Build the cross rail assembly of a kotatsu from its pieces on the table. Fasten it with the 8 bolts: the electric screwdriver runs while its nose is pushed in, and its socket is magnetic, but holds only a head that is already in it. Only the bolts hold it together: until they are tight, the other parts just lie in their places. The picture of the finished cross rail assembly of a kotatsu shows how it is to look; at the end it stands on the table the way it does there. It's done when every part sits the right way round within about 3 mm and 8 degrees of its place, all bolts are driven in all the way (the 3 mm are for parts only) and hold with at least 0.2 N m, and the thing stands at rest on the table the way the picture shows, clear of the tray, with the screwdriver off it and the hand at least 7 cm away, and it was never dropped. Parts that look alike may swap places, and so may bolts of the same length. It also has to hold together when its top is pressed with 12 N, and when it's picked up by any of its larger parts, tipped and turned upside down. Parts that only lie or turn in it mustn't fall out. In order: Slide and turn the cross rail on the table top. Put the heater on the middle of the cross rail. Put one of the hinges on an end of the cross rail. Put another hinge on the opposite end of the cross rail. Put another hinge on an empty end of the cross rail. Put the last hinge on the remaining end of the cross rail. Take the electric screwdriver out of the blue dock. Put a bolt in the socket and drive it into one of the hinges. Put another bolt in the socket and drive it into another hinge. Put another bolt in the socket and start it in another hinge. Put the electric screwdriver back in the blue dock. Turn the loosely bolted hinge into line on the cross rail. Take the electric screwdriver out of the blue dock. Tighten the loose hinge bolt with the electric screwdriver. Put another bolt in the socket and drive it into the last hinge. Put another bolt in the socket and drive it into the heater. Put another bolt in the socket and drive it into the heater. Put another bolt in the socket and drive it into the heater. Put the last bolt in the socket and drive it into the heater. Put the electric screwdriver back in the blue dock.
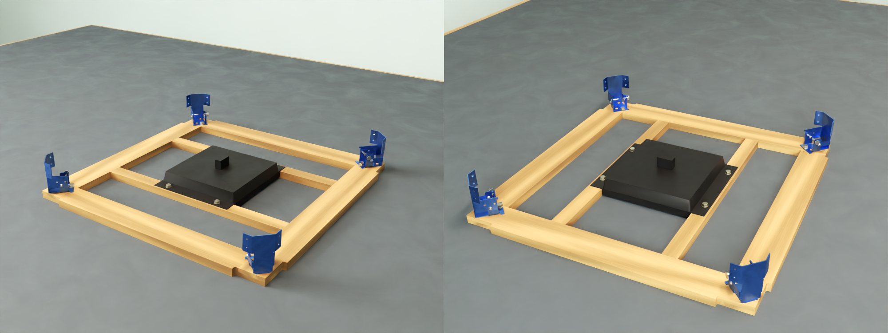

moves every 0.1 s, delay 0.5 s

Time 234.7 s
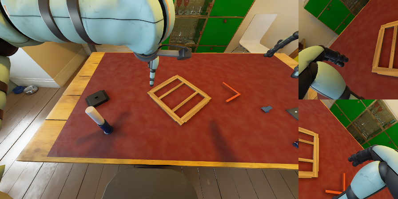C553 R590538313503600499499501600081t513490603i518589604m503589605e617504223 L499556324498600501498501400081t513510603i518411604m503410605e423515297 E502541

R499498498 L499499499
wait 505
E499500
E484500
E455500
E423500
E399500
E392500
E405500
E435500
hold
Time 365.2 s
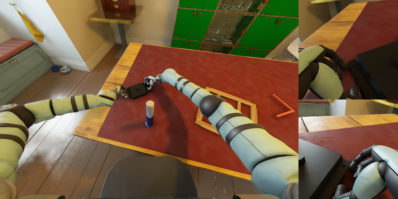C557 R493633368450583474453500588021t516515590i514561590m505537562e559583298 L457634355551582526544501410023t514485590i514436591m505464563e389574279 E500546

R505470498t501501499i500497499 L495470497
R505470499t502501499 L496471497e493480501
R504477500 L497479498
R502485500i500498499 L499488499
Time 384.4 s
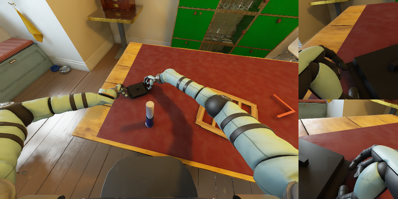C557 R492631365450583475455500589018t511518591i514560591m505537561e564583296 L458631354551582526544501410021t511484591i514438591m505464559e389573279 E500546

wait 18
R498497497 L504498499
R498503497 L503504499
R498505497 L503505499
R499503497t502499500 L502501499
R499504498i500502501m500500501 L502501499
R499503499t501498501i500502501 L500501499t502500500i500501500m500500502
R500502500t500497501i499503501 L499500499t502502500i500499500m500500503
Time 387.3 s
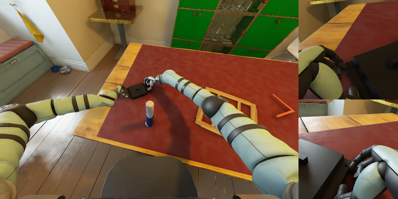C557 R492634367450582474455500589019t514517589i514560590m505537562e560584297 L458634355551582526544501410019t513483590i514438591m505464559e390575280 E500546

R506501501i498506502 L498498499
R507499501t497497501i498506502 L498496499
R507495501i498506502 L498492498
R507488501t496498500i498505502 L497487498
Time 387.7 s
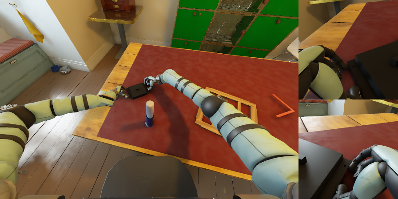C557 R493634367450583474454500589020t515516590i514561590m505537562e560584297 L457634355551582526543501410023t513485590i514436591m505464562e389575279 E500546

R506479500t498500500 L496480498
R506473499t500501500i500498500e516487505 L496473497e492481501
R505470499t502501500i501496499 L495470496
R504473500 L496474497
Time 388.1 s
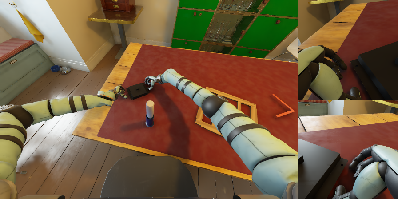C557 R495633368450583474454500589025t514514591i513565591m505537563e561583297 L456633354551582526543501410024t513486590i514436591m505464562e388574278 E500546

R503481500 L498482498
R501488499 L500489499
L500495499
hold
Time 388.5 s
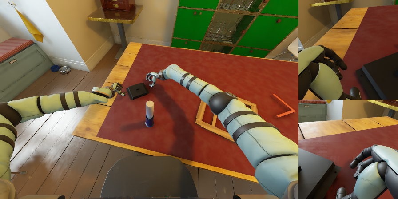C557 R497622368450583475455500589025t512514591i513566592m505537563e568578299 L453623353551582526544502410024t513486590i514436591m505464562e384566277 E500546

hold
hold
hold
hold
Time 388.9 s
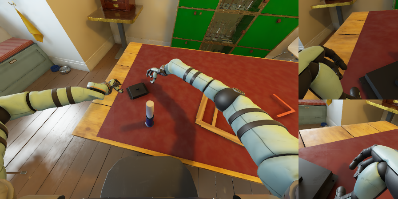C557 R497617369450583474455500589024t514514591i514564592m505537563e570576299 L452618352551582526544501410024t513486590i514436591m505464562e382563277 E500546

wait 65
R501497499 L501497499
R501492499 L500492499
R500489498 L500489499
R498492498 L502493499
R497498497501501501500 L503501499500501500500
R496510496 L504512500
R496520496 L506521501e509513505
R495523498 L506524503500500500500
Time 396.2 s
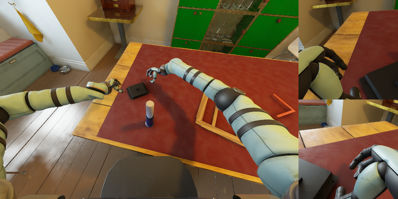C557 R497616369450583474454500589024t514514591i514564592m505537563e571574300 L452616352551582526543501410024t513486590i514436591m505464562e382562276 E500546

R496522498 L506522503
R498517497 L504517501
R499510498 L502510500
L501504499
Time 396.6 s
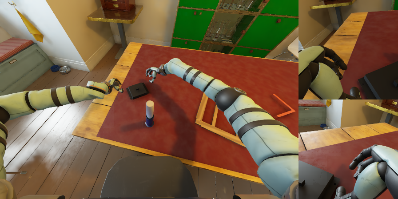C557 R496619368449582475455499589024t514514591i514564592m505537563e569577299 L454620353551582525543501410024t513486590i514436591m505464562e384565278 E500546

hold
R501498498
hold
hold
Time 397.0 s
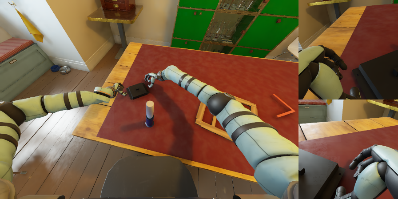C557 R494628367449582475455499589024t514514591i514564592m505537563e564581298 L456629354552582525542501409024t513486590i514436591m505464562e387571278 E500546

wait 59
R501501498 L501500498
R502507497500500499500 L502504498
R501510496 L502506498
R499508497 L502506499
R498505497 L502505499
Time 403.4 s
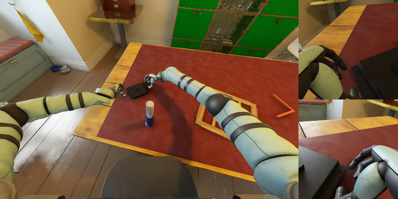C557 R494629367449582475455499589024t514514591i514564592m505537563e564582298 L456630354551582525543501410024t513486590i514436591m505464562e387571278 E500546

R498505497t501501499 L502504500
R498506497t499499500 L502503500
R496505497t499501500i500498500m500500499 L503502501
R495505496m500500497 L504500501
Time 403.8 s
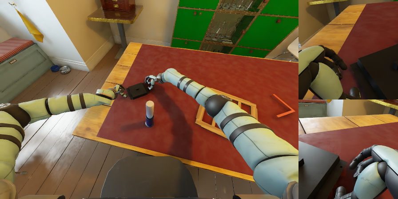C557 R494633367450583475455500589024t514514591i514564592m505537563e562583297 L456632354551582525543501410024t513486590i514436591m505464562e388573278 E500546

R494505495 L504500501
R494504495m500500497 L503500502t501500501
R494504496m500500498 L502500502
R495504496 L503499502i499500501
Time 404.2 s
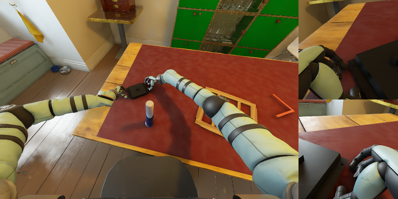C557 R494633368450583475455499589024t515514590i514564591m505537563e561584298 L457635355551582525543501410024t513486590i514436591m505464562e389575279 E500546

R495503496i500501501 L503498502
R496502497t500501501i500498501 L503497501t501500500
R496501497 L503496501t501498500i500502500m500500499
R497500497i500498500m500500499 L503496501m500500498
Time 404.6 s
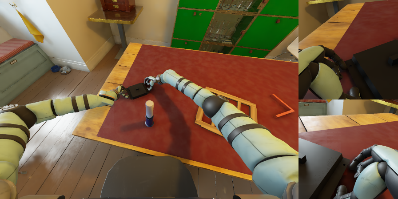C557 R493633367450583475455500589021t514516589i514562590m505537559e561584298 L458635355551582525542501409023t513486590i514436591m505464562e389575280 E500546

R497499497t501501501 L503495501m500500497
R497498497 L502494501i500502499
R497497497 L503494500t501498500m500500498e501495504
R496496497i500500501m500500501 L503493500i500502500m500500498
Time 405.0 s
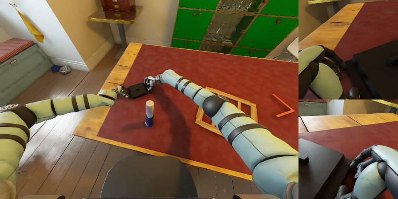C557 R492633367450583475455500589021t513516589i514561591m505537558e561583297 L458634355551582525543501410023t512486590i513436592m505464562e390575280 E500546

R496495497i500501501 L503491499t502498500
R497493497m500500502 L503490499t502498500
R497492496m500500502 L503490499t502497499
R497492496 L503491499
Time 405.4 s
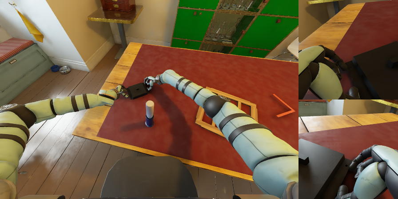C557 R492633366450583475455500589019t512517590i514560591m505537558e563583297 L458634355551582525543501410022t512485590i514438591m505464559e389574280 E500546

R498491497 L502491499
Rm500500501 Lt503498499
Lm500500501
Rm500500501
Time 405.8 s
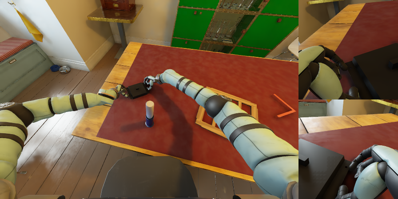C557 R492632365450583475456500590019t512517591i514560591m505537559e564583296 L458632354551582525543501410021t511484591i514438591m505464558e389573279 E500546

hold
hold
Lm500500501
hold
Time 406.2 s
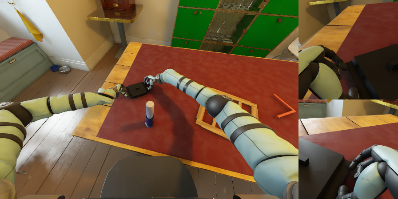C557 R492631365450583475456500590019t511517591i514560591m505537561e564583296 L458631354551582525543501410021t511484591i514438591m505464558e389572279 E500546

Lt503499499i500501500
hold
hold
hold
Lm500500501
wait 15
R499495497 L503495499
R499500497 L503501499
R499504497 L503506500
R499503497 L502503499
R499505497 L502501500t502499500
R499503499t501499501i500502501m500500501 L501500500t502500500i500501500
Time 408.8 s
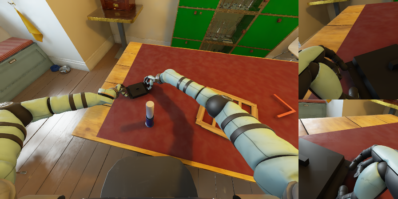C557 R492631365450583475456500590019t511517591i514560591m505537561e564583296 L458631354551582525543501410021t511484591i514438591m505464560e389572279 E500546

R500503500t500497501 L499500500t502501500i500499500m500500502
R501502501i499503501m500500501 L498500500t502502500i500498500
R502502501t499497501 L497499499t501502500
R503502501i499505501 L497498498
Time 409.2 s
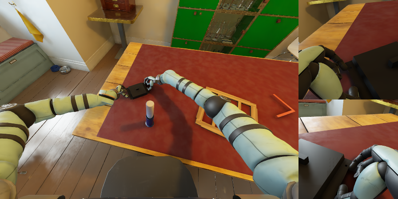C557 R492633366450583475455499590019t513518590i514561591m505537561e562584297 L458634355551582526543501410021t512484590i514438591m505464560e389575280 E500546

R504502500t498498501i498506501 L498498498
R505501500t497498501 L499498499
R506500501t496498501i498507502 L498497499
R506497501i498506502 L497494499
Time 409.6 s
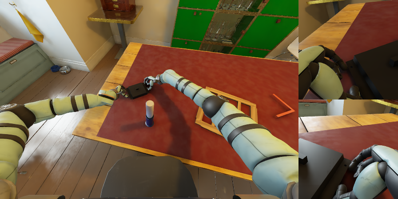C557 R493633367450583475455500589020t515516590i514560590m505537562e561584297 L457634355551582525543501410022t514485590i514436591m505464562e389574279 E500546

R507493501t496498500i498506502 L496489498
R507485501t496499500 L496482497e494486500
R506476501t499500500i499500500 L496476497
R506470500t501501500i500497500e512484506 L495473496
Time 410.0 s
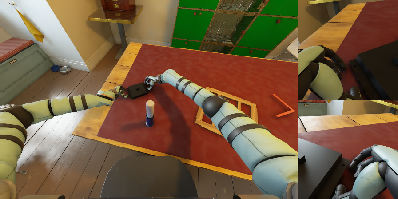C557 R494633368450583475455500589023t516515591i514563590m505537562e561584297 L456634354551582525543501410023t514485590i514436591m505464562e388574279 E500546

R505469499t502501500i500496499 L496472495
R504476500i501497499 L497478496
R502486499 L499485498
R501492499i500499500
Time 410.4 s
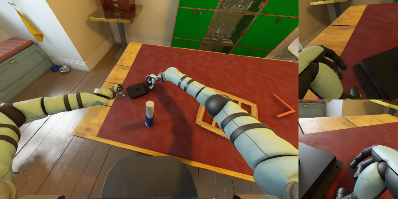C557 R496628368450583475455500589027t511513591i513568592m505537562e565581297 L454627353551582525543501410023t514485590i514436591m505464562e385569277 E500546

hold
L500498499
hold
hold
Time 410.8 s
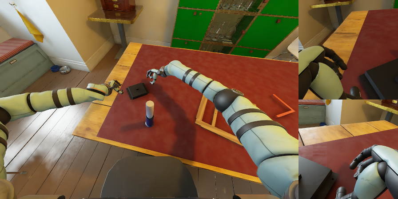C557 R498619369450583475455500589024t513514591i514565591m505537562e570576300 L452618352551582525543501410023t514485590i514436591m505464562e382563276 E500546

hold
hold
hold
hold
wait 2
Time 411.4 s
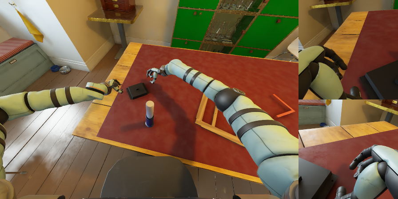C557 R498618369450583475455500589023t513514591i513564592m505537562e570576299 L452618352551582525543501410023t514485590i514436591m505464562e382563276 E500546

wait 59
R501495499 L501495499
R501490499 L501490500
R499490498 L502491501
R496494497 L503497502500501500500
R494504496500501500500 L504507502
R494516496 L505518501e508512505
R495523496500500501500 L505524501
R496525496 L504524502
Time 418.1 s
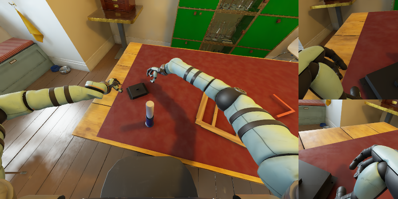C557 R497616369450583475455500589023t513514591i513564592m505537562e571575300 L452616352551582525543501410023t514485590i514436591m505464562e382561277 E500546

R496520496 L504520500
R498513497 L503513499
R500506498 L502506499
L501501499
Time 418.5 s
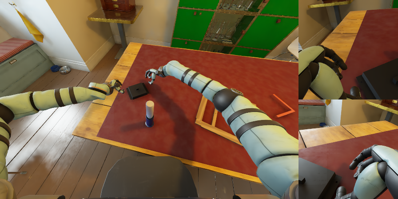C557 R495622368449583475456500590023t513514591i513564592m505537562e568578299 L454623354552582524542501409023t514485590i514436591m505464562e384566278 E500546

hold
hold
hold
hold
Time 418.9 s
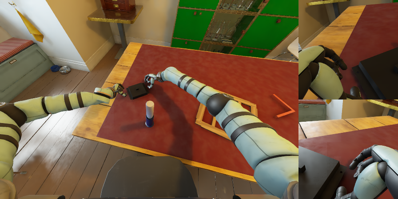C557 R493629367449582475456500590023t513514591i513564592m505537562e564582298 L455630354552582524542501409023t514485590i514436591m505464562e387571278 E500546

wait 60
R501501498 L502500499
R502506497499500499500 L503504499
R502508497 L503506500
R501507498 L503506500
R499506498 L502506500501500500500
R499504497 L502504500
